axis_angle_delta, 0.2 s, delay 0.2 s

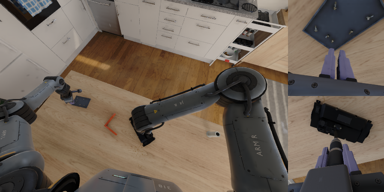R 264 13 216, 0 -2 -100, 33 94 -2, 30. L 370 678 56, -20 28 -94, -85 -53 2, 11. Base. Head 10 68. Camera 216 10 857, 37 7 -93, 18 -98 0

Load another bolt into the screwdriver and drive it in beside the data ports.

right position: 0.0 0.0 0.1; gripper: 0.1
left position: 0.4 1.4 -1.4; rotation: 0.98 0.18 0.00 2.0
base: 0.0 0.0 0.0
head: 0.2 0.0
